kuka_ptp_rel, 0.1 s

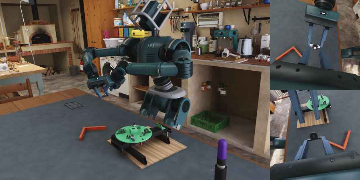R joints 87 44 -100 106 -65 40 -44, 436 -24 189, 0 73 -69, 100 0 0, 43. L joints 83 46 -87 108 -67 50 -40, 438 33 235, -1 -73 -68, -100 1 0, 30. Torso joints 389. Base. Camera 1097 1103 584, -60 -75 -28, -77 63 -5

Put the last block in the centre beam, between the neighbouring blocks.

R: PTP_REL {A1 -0.05, A2 -0.17, A3 0.00, A4 -0.10, A5 -0.07, A6 -0.06, A7 0.08}
R: GRIP(32.9)
L: PTP_REL {A1 -0.04, A2 -0.34, A3 -0.10, A4 -0.06, A5 -0.27, A6 -0.20, A7 0.29}
